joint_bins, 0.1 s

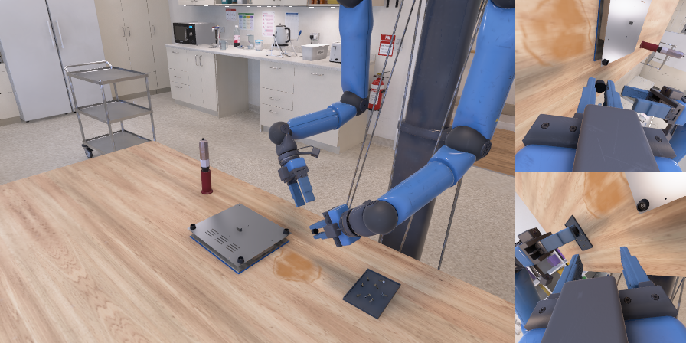R joints 7 -16 103 41 -86 6, 352 -102 152, 11 64 -76, -24 -72 -65, 64. L joints -7 -1 77 54 -76 -8, 401 0 120, -1 -79 -61, 0 -61 79, 18. Torso joints 832. Base. Camera 1033 516 694, -56 -70 -44, -78 63 0

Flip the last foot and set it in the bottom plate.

134 138 104 152 123 107 174 136 134 108 151 118 108 1 128 128 128 128
